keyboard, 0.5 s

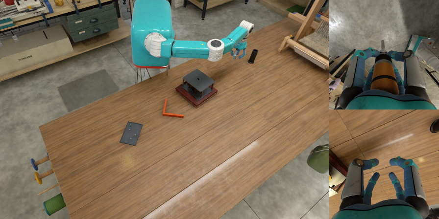R 491 914 1184, 1 100 5, 85 2 -53, 37, tips 0 -25 123, 25 0 123, 0 25 123, -25 0 123. L 198 806 2067, 0 100 0, 82 0 -57, 28, tips 0 21 122, 23 0 122, 0 -21 122, -19 0 122. Base. Camera 1845, 0 79 62, 100 0 0

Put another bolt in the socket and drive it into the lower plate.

R> a2 r1 x1 L> a1 r1 x15 B -25 3 -2.4
